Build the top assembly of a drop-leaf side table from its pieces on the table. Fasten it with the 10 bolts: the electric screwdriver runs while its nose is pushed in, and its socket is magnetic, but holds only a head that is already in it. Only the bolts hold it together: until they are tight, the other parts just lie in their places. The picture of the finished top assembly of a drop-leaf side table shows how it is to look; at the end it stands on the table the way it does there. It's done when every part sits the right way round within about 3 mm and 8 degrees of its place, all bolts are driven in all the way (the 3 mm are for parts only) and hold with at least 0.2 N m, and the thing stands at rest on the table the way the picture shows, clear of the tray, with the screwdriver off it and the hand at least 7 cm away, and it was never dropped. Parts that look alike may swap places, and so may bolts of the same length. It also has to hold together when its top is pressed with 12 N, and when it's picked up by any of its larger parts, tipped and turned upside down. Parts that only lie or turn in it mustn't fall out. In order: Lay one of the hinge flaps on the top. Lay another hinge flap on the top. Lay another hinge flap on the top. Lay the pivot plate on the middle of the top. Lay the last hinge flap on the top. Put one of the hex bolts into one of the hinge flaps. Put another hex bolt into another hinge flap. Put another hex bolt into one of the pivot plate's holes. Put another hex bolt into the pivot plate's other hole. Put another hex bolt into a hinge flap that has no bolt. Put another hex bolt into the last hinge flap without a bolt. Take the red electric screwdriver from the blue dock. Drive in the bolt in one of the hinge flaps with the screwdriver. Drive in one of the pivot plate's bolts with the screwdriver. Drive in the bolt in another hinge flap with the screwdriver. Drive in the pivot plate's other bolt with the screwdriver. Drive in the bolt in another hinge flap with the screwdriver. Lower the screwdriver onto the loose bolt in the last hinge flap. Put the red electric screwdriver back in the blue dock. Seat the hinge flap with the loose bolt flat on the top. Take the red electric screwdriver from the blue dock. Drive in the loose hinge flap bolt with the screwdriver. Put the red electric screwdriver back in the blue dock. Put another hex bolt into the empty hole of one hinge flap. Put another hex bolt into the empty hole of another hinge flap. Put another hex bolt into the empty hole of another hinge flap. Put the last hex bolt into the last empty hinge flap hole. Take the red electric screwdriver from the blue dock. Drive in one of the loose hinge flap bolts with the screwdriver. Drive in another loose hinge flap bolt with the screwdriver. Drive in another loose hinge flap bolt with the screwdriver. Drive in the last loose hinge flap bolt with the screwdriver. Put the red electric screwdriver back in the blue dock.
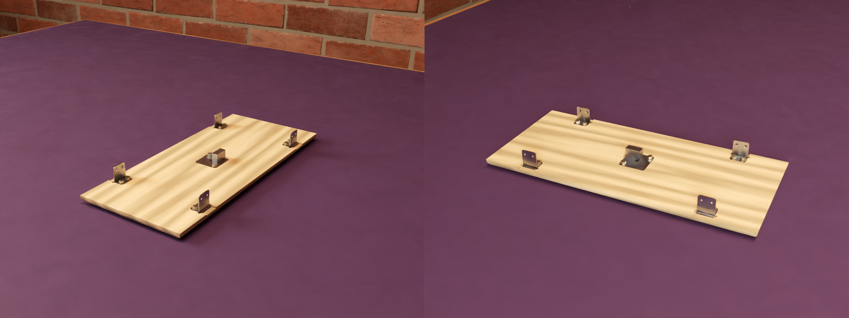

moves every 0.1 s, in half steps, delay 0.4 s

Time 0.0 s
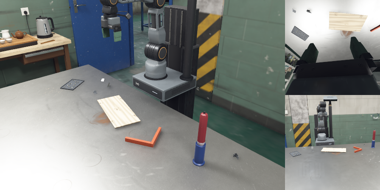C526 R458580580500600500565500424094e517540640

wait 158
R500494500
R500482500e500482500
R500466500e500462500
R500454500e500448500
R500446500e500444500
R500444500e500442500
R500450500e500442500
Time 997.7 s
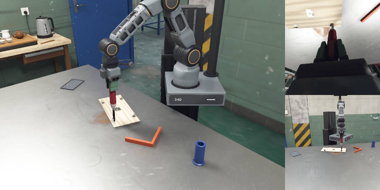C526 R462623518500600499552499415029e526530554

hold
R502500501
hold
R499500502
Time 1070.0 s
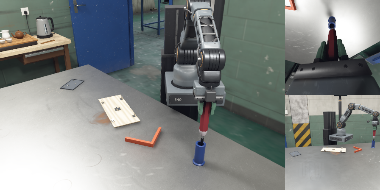C526 R555614447500600500600500498029e556535527

R500508500
hold
hold
hold
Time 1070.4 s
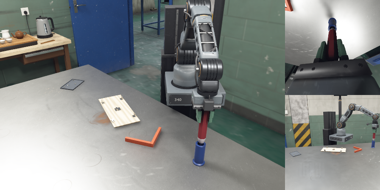C526 R554621447500600500600500498029e556537525

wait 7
R502500501
R500504503
R499506502
R498506499
R500508500
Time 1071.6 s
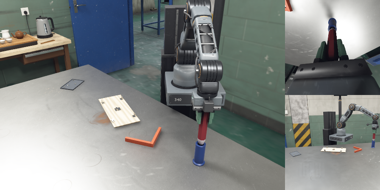C526 R554622447500600500600500498029e556537524

R500510500
R499510502
R499508502
R499508502
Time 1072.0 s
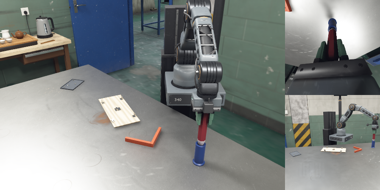C526 R554623447500600500600500498029e556537524

R500498500
hold
hold
hold
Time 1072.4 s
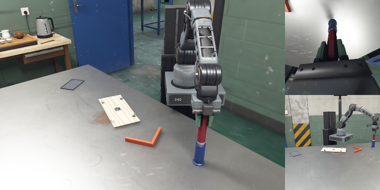C526 R554625448500600500600500498029e556538523

hold
hold
hold
hold
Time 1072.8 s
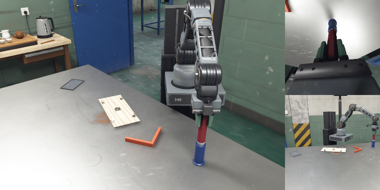C526 R554625448500600501600500498029e556538523

hold
hold
hold
hold
hold
R500500500500500500522
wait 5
R499498502
R499490502
R502478501
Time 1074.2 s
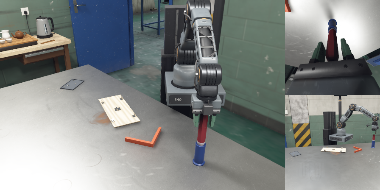C526 R554625447500600501600500498050e556538523

R502456501
R502436501
R500428500
R500432500
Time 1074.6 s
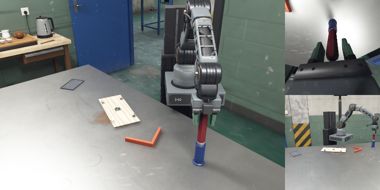C526 R554623448500600500600500498051e556537524

R500448500
R498466499
R498486499
hold
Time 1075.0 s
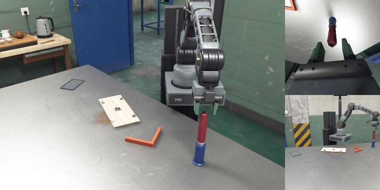C526 R554609448500600500600500498051e556534529

R500500500
hold
hold
hold
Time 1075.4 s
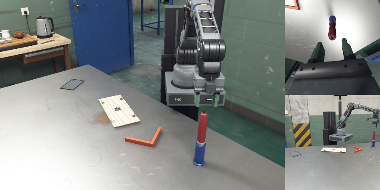C526 R554604448500600501600500498051e556533530

hold
R500498500
R500490500
R496484502500498500464
R479488516500496500500
R460500529500494500500
R445516540500492500500
R436532548500492500500
R433542551500492500500
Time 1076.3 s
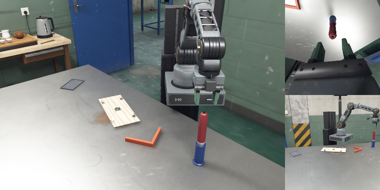C526 R552602449500600501600500500051e556532531

R431544551502490501500
R428546549502490501500
R425546549500492500500
R426542550500492500500
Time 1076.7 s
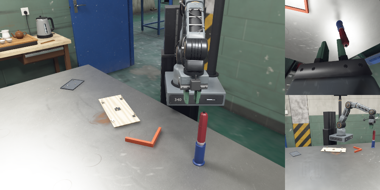C526 R539608459500600500600499506017e552529537

R429540550502490501500
R429542547502490501500
R429542545500490500500
R429540547500492500500
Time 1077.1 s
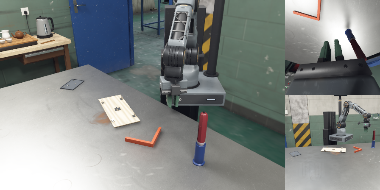C526 R525617468501600501599499512015e548528540

R428536552499492502500
R427536553500490503500
R427538553502490501500
R428540552500490500500
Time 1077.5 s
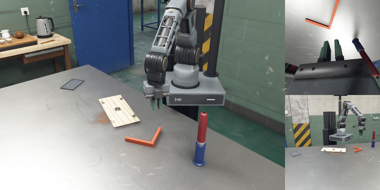C526 R508627480501600501598499520015e541529541

R429540553500492500500
R432538553502492501500
R431538551500490503500
R430540549499490502500
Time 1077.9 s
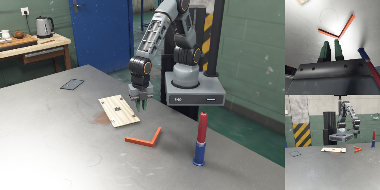C526 R494634490501600501597499526015e535530542

R430544549500492500500
R432544547502492501500
R434542544502492501500
R453540534500494500500
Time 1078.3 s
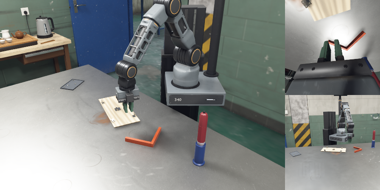C526 R477644503501600500594499534015e524535543

R474538522499496502500
R488528511
R495516503
hold
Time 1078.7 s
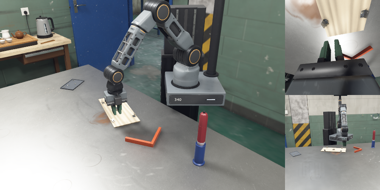C526 R464653512501600501592499539015e513541543

hold
hold
hold
hold
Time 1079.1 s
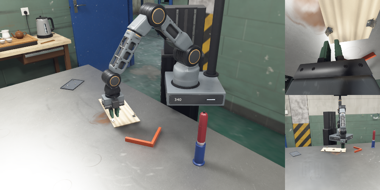C526 R463657513500600500592499540015e510543543

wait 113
R502496501500502500500
R502492501500508500500
R497490500497522503500
R493494499495540506500
R490496502494554508500
R490498502494562510500
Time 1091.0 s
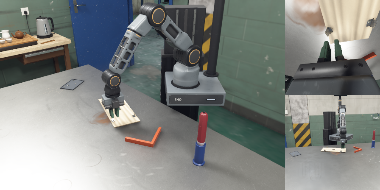C526 R463657513500600500592500539015e511543543

R489500504495564512500
R489500504497566513500
R489502504497566513500
R489502504500564513500
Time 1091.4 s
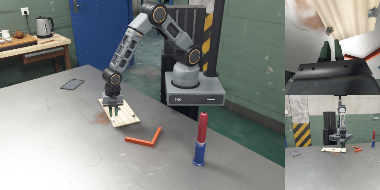C526 R462655513496600498599504513015e512542544

R489500504501562511500
R489500504503562513500
R491500505504564514500
R491502505505564512500
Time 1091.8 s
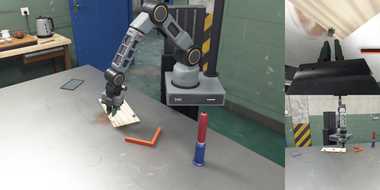C526 R459655515484599500590514459015e513541543

R489502507507564511500
R491502508508566509500
R492500506508566509500
R494500508511566509500
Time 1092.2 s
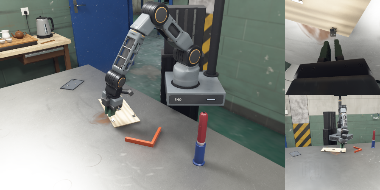C526 R457655516478597512561523424015e513543540

R495502506512564507500
R496504505512564505500
R496504505512564502500
R495502506513564500500
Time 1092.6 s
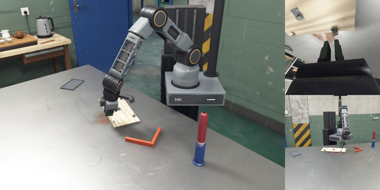C526 R455656517480594528516531406015e510547537

R495502506513564500500
R496502505514564499500
R499500502513560497500
R497500500509554495500
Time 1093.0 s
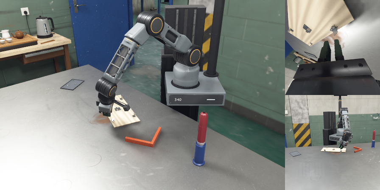C526 R454656519495590543470540413015e505554534

R499500502507542495500
R499502502505528497500
R502500501503516500500
hold
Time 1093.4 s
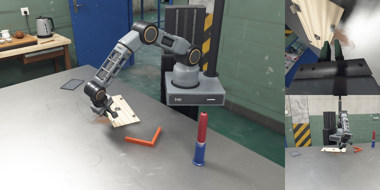C526 R454656519517586549436547440015e499563533

R500500500500500500500
hold
hold
hold
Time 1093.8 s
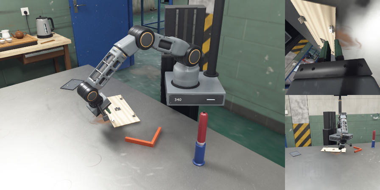C526 R454656519528584547427550454015e497566533

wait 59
R503502500
R504508498497502500500
R507516498496504502500
R511524499495506503500
R511526499495504503500
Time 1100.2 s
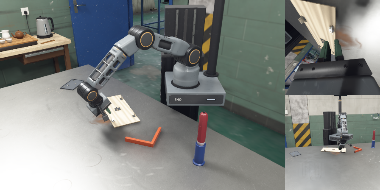C526 R454656519528584547427550454015e497566533

R512522502496502502500
R508518506
R505516509
R504512508
